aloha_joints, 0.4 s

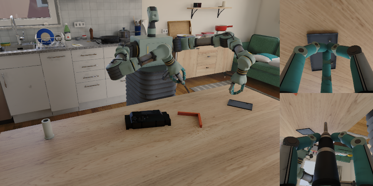R joints 83 33 -67 113 -108 89 69, 443 -5 195, -1 58 -81, -96 22 17, 24, tips 0 -21 145, 17 9 145, -17 8 145. L joints 108 42 -126 75 -97 99 150, 527 360 78, -21 2 -98, -89 41 19, 0, tips 0 9 144, 6 -3 143, -6 -3 143. Torso joints 258. Base. Camera 1375 -708 625, -83 38 -41, 42 91 -1
[1.877, 0.739, -2.195, 1.314, -1.687, 1.722, 2.614, 0.00, 0.000, 0.009, 0.144, 0.006, -0.003, 0.143, -0.006, -0.003, 0.143, 1.440, 0.580, -1.164, 1.976, -1.884, 1.558, 1.204, 0.17, 0.000, -0.021, 0.145, 0.017, 0.009, 0.145, -0.017, 0.008, 0.145, 0.258, 0.000, 0.000, 0.000]

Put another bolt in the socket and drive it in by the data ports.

[1.861, 0.757, -2.182, 1.308, -1.763, 1.745, 2.702, 0.00, 0.000, 0.004, 0.142, -0.001, 0.000, 0.140, 0.001, 0.000, 0.140, 1.442, 0.580, -1.163, 1.976, -1.883, 1.559, 1.204, 0.06, 0.001, 0.002, 0.132, -0.007, -0.009, 0.128, 0.004, -0.007, 0.130, 0.259, 0.000, 0.000, 0.000]
